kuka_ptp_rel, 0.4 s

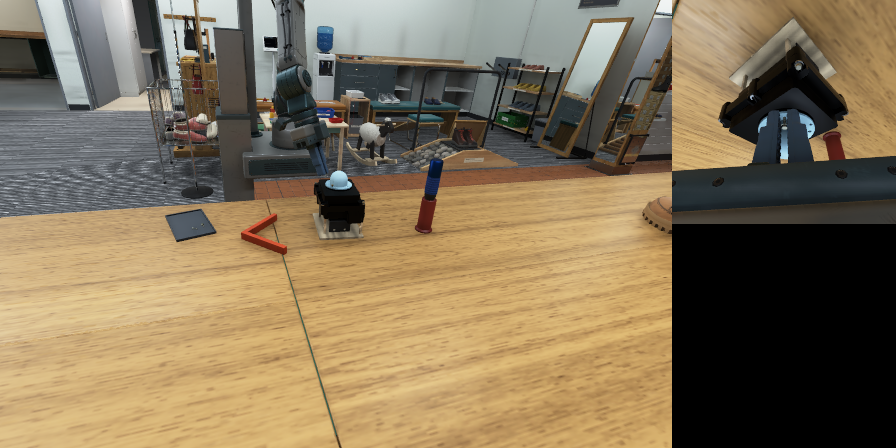R joints 103 21 4 116 34 33 -83, 53 -492 150, 28 -28 -92, 69 73 -1, 6. Torso joints 453. Base. Camera -184 -1333 458, 28 84 -47, 95 -29 6

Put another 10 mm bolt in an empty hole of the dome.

PTP_REL {A1 -0.04, A2 -0.33, A3 0.22, A4 0.43, A5 0.66, A6 -0.45, A7 -0.01}
GRIP(3.8)
